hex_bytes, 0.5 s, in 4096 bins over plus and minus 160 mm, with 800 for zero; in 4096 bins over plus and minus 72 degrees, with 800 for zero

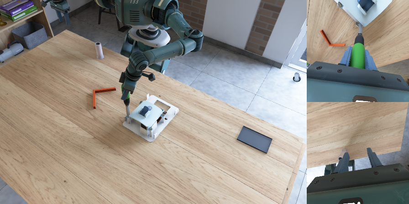R -523 761 1318, 1 100 0, -81 1 58, 53. L -129 803 763, -35 94 4, -10 0 -100, 34. Base. Camera 1027, 0 75 66, 100 0 0

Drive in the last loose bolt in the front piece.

80080080080080080085C777723526800800800FF9800800800
